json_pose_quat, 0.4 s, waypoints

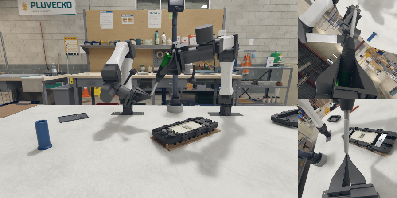R 265 -164 153, 0 89 -45, 95 -14 -26, 2. L 342 -104 280, -19 -97 -17, 86 -8 -50, 35. Camera 1019 -143 312, -97 -3 -22, -3 100 0
{"right": {"position": [0.265, -0.164, 0.153], "rotation": [0.420, -0.688, -0.504, -0.311], "gripper": 0.002}, "left": {"position": [0.342, -0.104, 0.280], "rotation": [0.263, 0.444, 0.625, -0.586], "gripper": 0.035}}

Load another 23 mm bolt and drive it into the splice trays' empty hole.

{"right": {"position": [0.263, -0.164, 0.154], "rotation": [0.421, -0.684, -0.507, -0.312], "gripper": 0.000}, "left": {"position": [0.341, -0.104, 0.280], "rotation": [0.260, 0.442, 0.626, -0.587], "gripper": 0.025}}
